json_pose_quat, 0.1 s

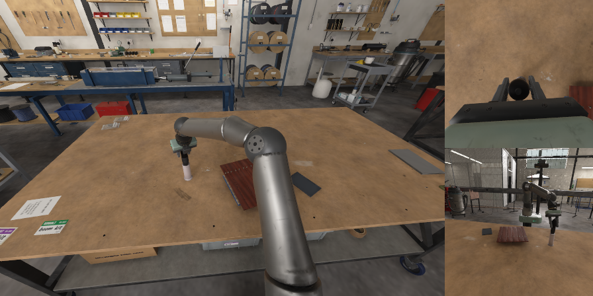R 697 275 932, 40 17 -90, 38 -92 0, 41. Base. Camera 19 142 1456, 80 -7 -60, -9 -100 0
{"arm": {"position": [0.697, 0.275, 0.932], "rotation": [0.044, -0.956, -0.190, -0.220], "gripper": 0.041}, "base": [0.000, 0.000, 0.000]}

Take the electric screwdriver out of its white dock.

{"arm": {"gripper": 0.001}}
